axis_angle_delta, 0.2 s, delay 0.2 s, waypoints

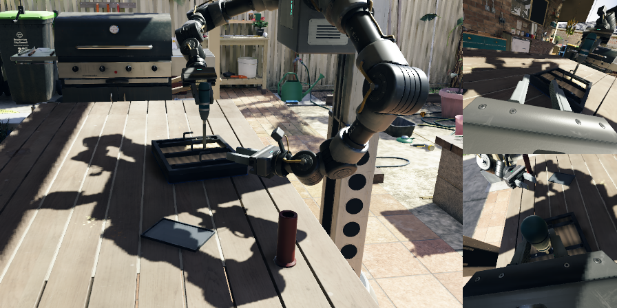R 396 37 214, -18 75 -63, 97 23 0, 36. L 313 323 131, 81 -58 -2, -58 -81 1, 40. Base. Camera 407 1458 543, -7 -94 -34, -100 7 2

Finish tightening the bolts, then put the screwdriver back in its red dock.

right position: 0.0 0.0 0.6; rotation: 0.99 0.06 0.09 0.4; gripper: 2.6
left position: -0.1 0.0 0.0; rotation: 0.16 -0.99 -0.03 0.4
base: 0.0 0.0 -0.1
